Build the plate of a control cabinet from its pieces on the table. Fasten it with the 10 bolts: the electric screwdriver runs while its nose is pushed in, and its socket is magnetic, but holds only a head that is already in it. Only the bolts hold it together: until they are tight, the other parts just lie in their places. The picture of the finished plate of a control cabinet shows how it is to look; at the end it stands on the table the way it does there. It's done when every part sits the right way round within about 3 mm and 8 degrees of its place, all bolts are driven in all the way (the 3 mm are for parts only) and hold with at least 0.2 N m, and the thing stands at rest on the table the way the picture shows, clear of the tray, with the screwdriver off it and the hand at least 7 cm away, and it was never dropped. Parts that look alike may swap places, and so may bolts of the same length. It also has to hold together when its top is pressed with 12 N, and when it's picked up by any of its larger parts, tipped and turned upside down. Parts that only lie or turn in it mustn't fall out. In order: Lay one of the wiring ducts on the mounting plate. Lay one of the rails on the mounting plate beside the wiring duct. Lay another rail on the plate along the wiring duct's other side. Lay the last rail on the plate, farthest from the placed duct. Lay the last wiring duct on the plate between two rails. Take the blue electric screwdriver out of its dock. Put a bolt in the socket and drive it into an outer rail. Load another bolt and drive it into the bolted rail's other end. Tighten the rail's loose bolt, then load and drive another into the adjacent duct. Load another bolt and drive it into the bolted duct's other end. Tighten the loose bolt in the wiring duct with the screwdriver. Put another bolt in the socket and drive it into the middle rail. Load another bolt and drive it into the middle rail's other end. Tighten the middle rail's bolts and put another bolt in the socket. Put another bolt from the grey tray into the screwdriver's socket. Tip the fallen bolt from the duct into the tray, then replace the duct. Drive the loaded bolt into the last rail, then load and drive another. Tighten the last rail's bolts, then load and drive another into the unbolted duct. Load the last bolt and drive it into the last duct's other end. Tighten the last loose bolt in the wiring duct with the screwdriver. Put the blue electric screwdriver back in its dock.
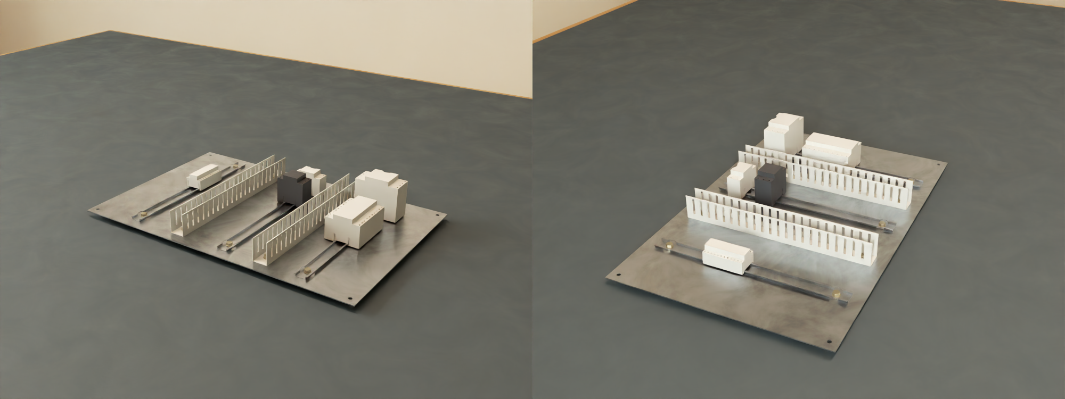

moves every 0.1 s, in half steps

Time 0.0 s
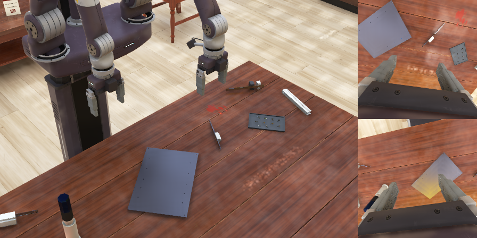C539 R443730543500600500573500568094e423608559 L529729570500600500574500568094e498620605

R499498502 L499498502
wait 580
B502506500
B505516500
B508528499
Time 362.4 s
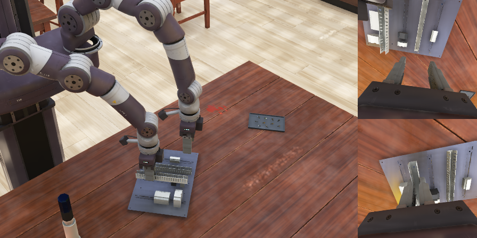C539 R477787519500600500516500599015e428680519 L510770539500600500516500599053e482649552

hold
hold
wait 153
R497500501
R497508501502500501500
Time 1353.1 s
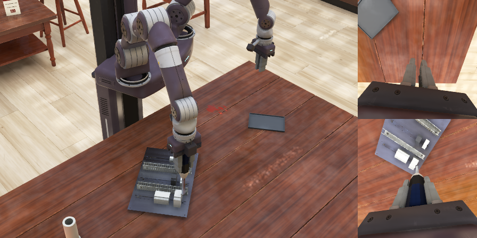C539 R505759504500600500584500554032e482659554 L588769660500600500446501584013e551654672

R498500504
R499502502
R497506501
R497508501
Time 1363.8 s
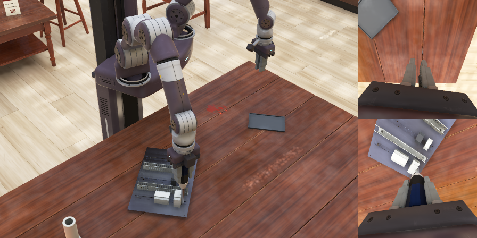C539 R505772504500600499584500554032e484666549 L588769660500600499446501584013e551654672

hold
hold
hold
R498500504
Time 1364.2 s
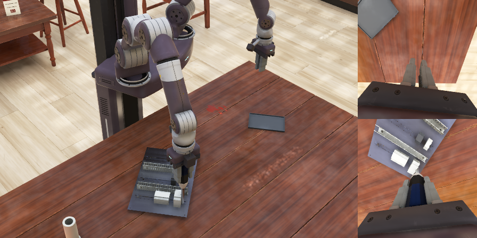C539 R505772504500600499584500554032e484666549 L588769660500600499446501584013e551654672

R500492504
R500478504
R498456504
R494438503
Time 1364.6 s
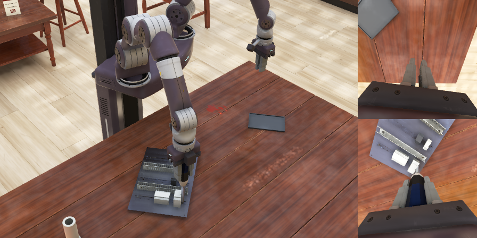C539 R505768504500600499584500554032e483663551 L588769660500600500446500584013e551654672

R480438503
R460448506
R432464511
R419478515
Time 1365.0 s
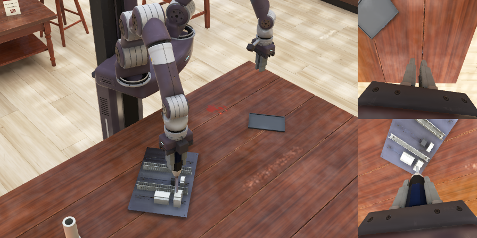C539 R497757505501600499584500554032e477656556 L588769660500600500446501584013e551654672

R408492518
R402498517
R402500517
R410506514
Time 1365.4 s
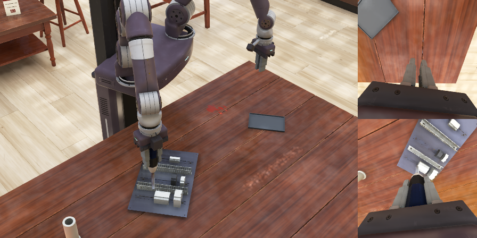C539 R478757508501600499584499554032e468652559 L588769660500600499446501584013e551654672

R430516512
R454526509
R477534505
R489536503
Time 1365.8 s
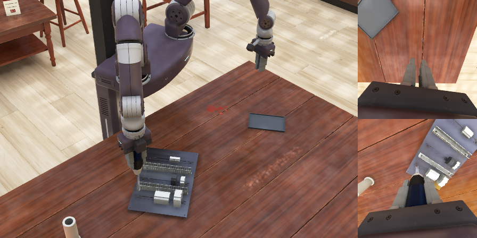C539 R468762510500600500584500554032e463654557 L588769660500600500446501584013e551655672

R495526504
R498512504
R498502504
hold
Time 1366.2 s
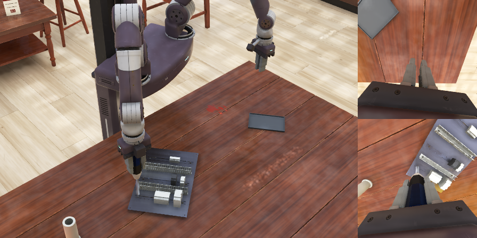C539 R467767510500600500584500554032e463656555 L588769660500600500446501584013e551654672

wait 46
R499498502
R499500502
R498504504
R498506504
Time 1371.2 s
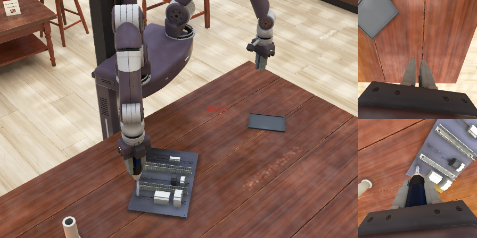C539 R467768510500600499584500554032e463657554 L588769660500600500446501584013e551654672

R500506504
R500504504
R498504504
R498504504
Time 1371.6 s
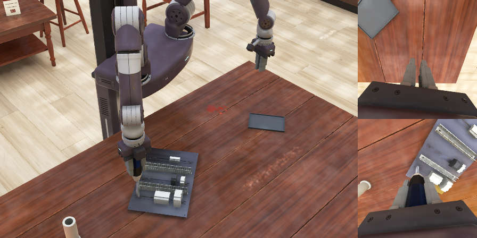C539 R467770510500600500584500554032e463658553 L588769660500600500446501584013e551654672

R499506502
hold
R497504501
R499504502
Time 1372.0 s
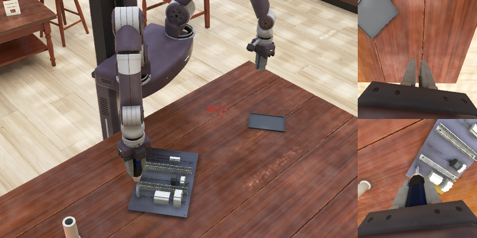C539 R467771510500600499584500554032e463658553 L588769660500600499446501584013e551655672

hold
R501504503
R498504504
R498504504
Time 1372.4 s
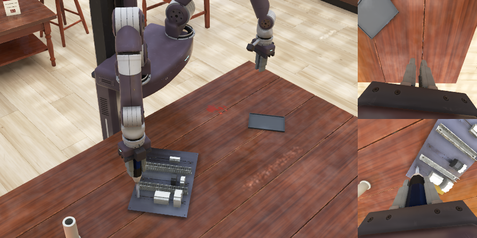C539 R467771510500600499584501554032e463658553 L588769660500600499446501584013e551655672

R498504504
hold
hold
R499504502
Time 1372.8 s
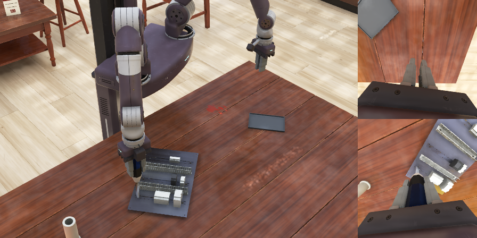C539 R467771510500600499584500554032e463658553 L588769660500600499446501584013e551655672

hold
R498504504
hold
R500504504
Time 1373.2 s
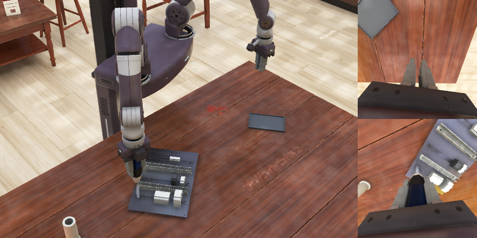C539 R467771510500600499584500554032e463659552 L588769660500600499446501584013e551655672

hold
hold
R499504502
hold
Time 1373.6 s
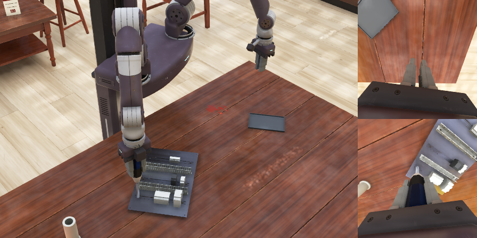C539 R467771510500600499584501554032e463659552 L588769660500600499446501584013e551655672

hold
R498504504
hold
R498504504
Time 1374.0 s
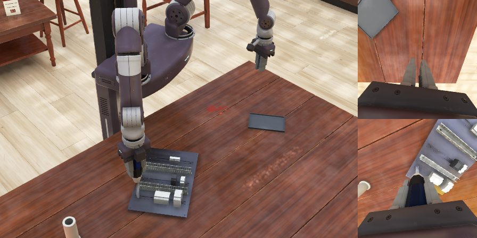C539 R467772510500600499584500554032e463659552 L588769660500600499446501584013e551655672

hold
hold
hold
hold
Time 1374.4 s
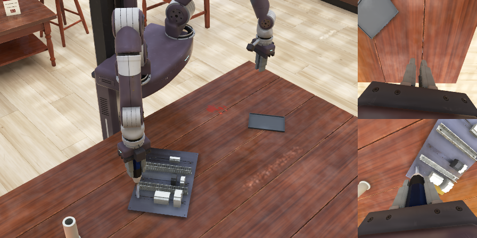C539 R467772510500600499584500554032e463659552 L588769660500600499446501584013e551655672

hold
hold
hold
hold
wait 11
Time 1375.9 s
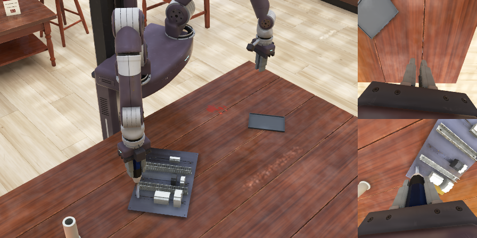C539 R467772510500600499584500554032e463659552 L588769660500600499446501584013e551655672

hold
hold
hold
hold
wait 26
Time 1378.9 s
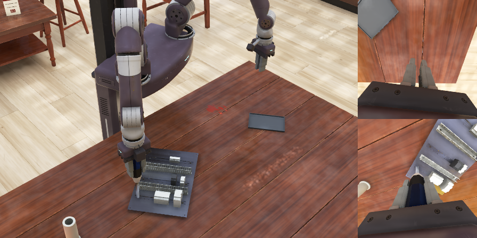C539 R467772510500600499584500554032e463659552 L588769660500600499446501584013e551655672

R498498504
R498488504
R499474502
R501456503
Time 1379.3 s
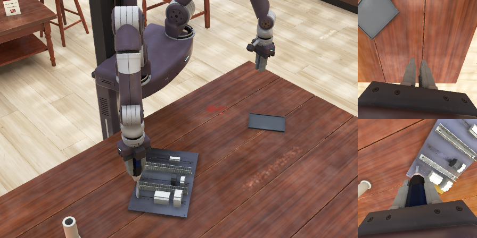C539 R467768510500600499584500554032e463657554 L588769660500600500446500584013e551655672

R499438506
R499430511
R500422516
R502422522
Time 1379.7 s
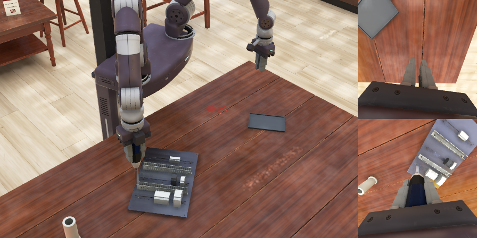C539 R467754512500600499584500554032e462650562 L588769660500600500446500584013e551654672

R502428529
R502438530
R501454523
R500468516
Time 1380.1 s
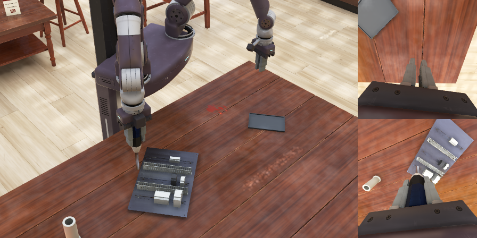C539 R467743517500600499584500554032e462644572 L588769660500600500446501584013e551655672

R500484509
R500492504
hold
hold
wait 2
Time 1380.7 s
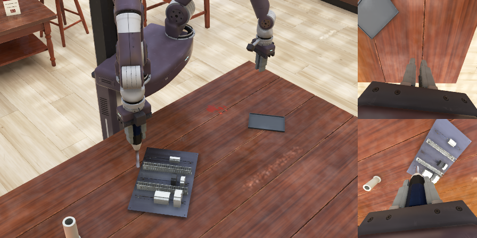C539 R468742518500600500584500554032e462643573 L588769660500600500446501584013e551655672

B499496500
B496487500
B493475500
B490463500
